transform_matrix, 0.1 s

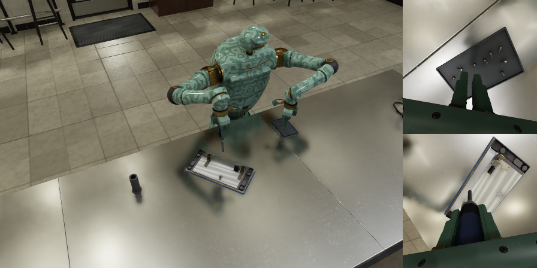R 550 -372 218, 4 6 -100, 99 -10 3, 30. L 478 82 51, -1 -2 -100, -65 76 -1, 9. Base. Camera 1472 -873 1192, -67 29 -68, 41 91 -2
right matrix: 0.093 0.995 0.038 0.550 0.994 -0.095 0.059 -0.372 0.062 0.033 -0.998 0.218; gripper: 0.030
left matrix: -0.760 -0.650 -0.006 0.478 -0.650 0.760 -0.017 0.082 0.015 -0.009 -1.000 0.051; gripper: 0.009
base: 0.000 0.000 0.000

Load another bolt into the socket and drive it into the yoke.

right matrix: 0.101 0.994 0.047 0.537 0.995 -0.102 0.015 -0.418 0.020 0.045 -0.999 0.222; gripper: 0.000
left matrix: -0.776 -0.630 -0.007 0.476 -0.630 0.776 0.001 0.085 0.005 0.005 -1.000 0.052; gripper: 0.010
